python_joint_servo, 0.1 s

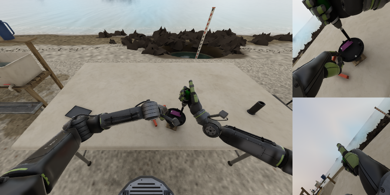R joints 31 63 -61 115 85 33 58, 482 -150 247, 32 93 20, 91 -36 21, 0, tips 67 95 80, 22 47 83, 5 36 71, -11 35 70, -28 43 74. L joints 56 12 -75 105 30 -81 53, 434 -83 74, 0 0 -100, -87 50 0, 0, tips 32 -77 94, 29 -110 121, 6 -40 64, -10 -38 59, -22 -38 55. Torso joints 380. Base. Head 0 45. Camera 103 -2 591, 71 0 -71, 0 -100 0
right.servo_j([0.542, 1.102, -1.071, 2.012, 1.489, 0.581, 1.011])
right.gripper.move(0.000)
right.move_thumb(0.067, 0.095, 0.080)
right.move_index(0.022, 0.047, 0.083)
right.move_middle(0.005, 0.036, 0.071)
right.move_ring(-0.011, 0.035, 0.070)
right.move_little(-0.028, 0.043, 0.074)
left.servo_j([0.984, 0.212, -1.306, 1.830, 0.516, -1.419, 0.926])
left.gripper.move(0.000)
left.move_thumb(0.032, -0.077, 0.094)
left.move_index(0.029, -0.110, 0.121)
left.move_middle(0.006, -0.040, 0.064)
left.move_ring(-0.010, -0.038, 0.059)
left.move_little(-0.022, -0.038, 0.055)
torso.move(0.380)
base.move(0.000, 0.000, 0.000)
head.move(0.001, 0.786)

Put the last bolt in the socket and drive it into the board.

right.servo_j([0.539, 1.097, -1.075, 2.003, 1.477, 0.590, 1.025])
right.move_thumb(0.064, 0.096, 0.080)
right.move_index(0.022, 0.046, 0.081)
right.move_middle(0.005, 0.038, 0.068)
right.move_ring(-0.011, 0.036, 0.067)
right.move_little(-0.028, 0.043, 0.072)
left.gripper.move(0.001)
left.move_thumb(0.033, -0.078, 0.094)
left.move_index(0.028, -0.110, 0.122)
left.move_middle(0.006, -0.041, 0.064)
